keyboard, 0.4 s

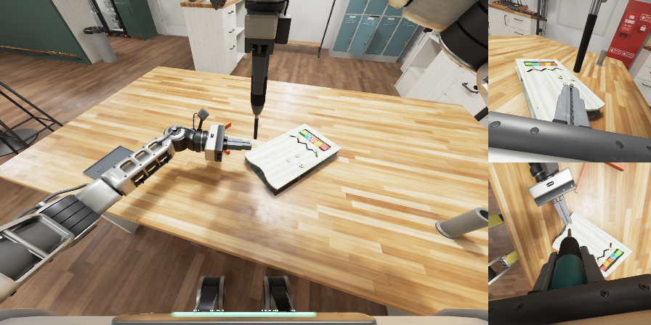R 33 167 364, 0 100 0, 17 0 99, 34. L 11 355 367, 99 13 0, 0 0 -100, 2. Base. Head 0 50. Camera 464, 0 77 64, 100 0 0

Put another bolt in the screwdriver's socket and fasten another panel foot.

R> a18 r4 s1 x34 L> a16 r6 l4 x2
